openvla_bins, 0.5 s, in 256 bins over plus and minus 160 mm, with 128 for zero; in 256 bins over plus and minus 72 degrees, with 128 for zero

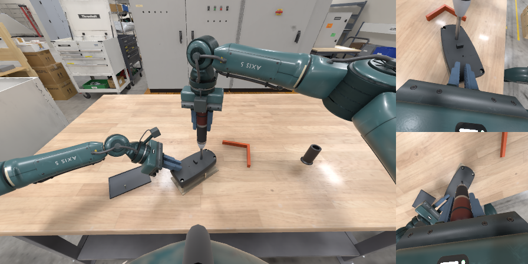R 13 -19 462, 0 77 64, 99 11 -13, 34. L -74 120 522, 77 40 50, 17 62 -76, 12. Base. Head 0 39. Camera 1272, 0 -78 -63

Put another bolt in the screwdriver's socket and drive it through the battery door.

128 128 128 128 128 128 0 128 128 128 128 128 128 27 128 128 128 128 128
